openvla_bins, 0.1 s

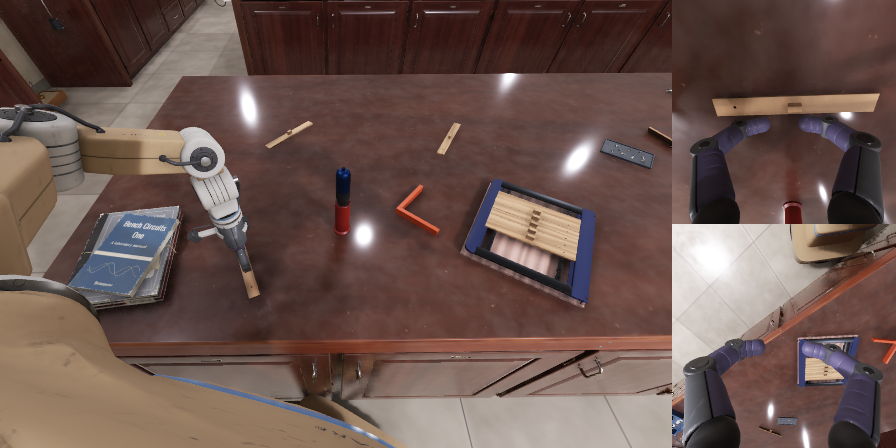R 510 103 280, 0 64 77, -79 -47 39, 39, tips 0 -28 130, 0 27 131. L -224 84 732, 0 64 77, -41 -70 59, 30, tips 0 24 130, 0 -23 131. Base. Head 28 50. Camera 649, 0 -64 -77

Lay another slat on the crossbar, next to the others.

128 128 128 128 128 128 78 128 128 128 128 128 128 126 129 133 128 128 128 61 128 128 128 128 128 128 128 128 128 128 128
